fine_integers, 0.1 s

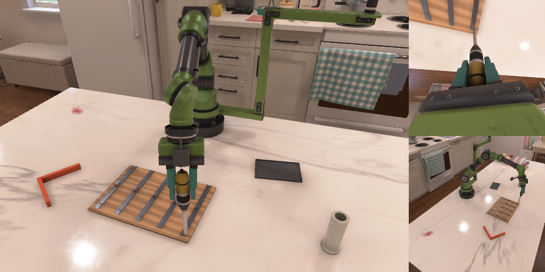R 543 142 168, 29 9 -95, -35 94 -2, 35. Camera 988 351 632, -79 -28 -54, -33 95 -1
54337,14203,16836,-5097,27922,554,3478

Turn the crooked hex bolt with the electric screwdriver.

54832,14593,16731,-6001,28212,435,0
